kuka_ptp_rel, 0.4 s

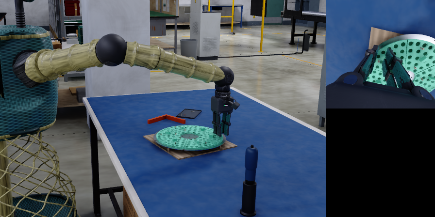R joints 123 58 37 76 -67 -72 -89, 793 -641 61, 0 1 -100, -100 -8 0, 22. Torso joints 504. Base. Camera -30 -2162 646, 33 90 -27, 94 -35 0

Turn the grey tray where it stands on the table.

PTP_REL {A1 1.29, A2 -0.09, A3 -0.19, A4 -0.10, A5 0.30, A6 -1.15, A7 -0.15}
GRIP(32.7)
